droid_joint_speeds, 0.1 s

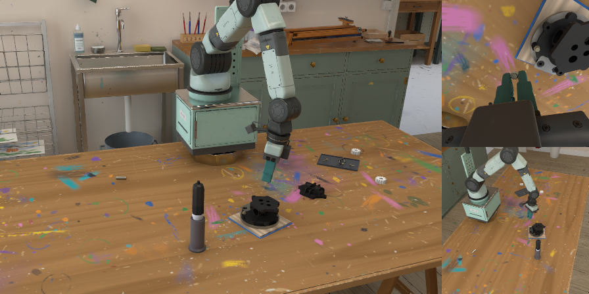R joints -7 45 4 115 -21 28 -25, 407 17 102, -9 -13 -99, 81 -59 1, 11. Camera 1626 -619 775, -86 34 -39, 35 94 4

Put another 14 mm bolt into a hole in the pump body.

[1.11, 0.01, 0.37, 0.35, 0.28, -1.03, -0.32, 1.00]
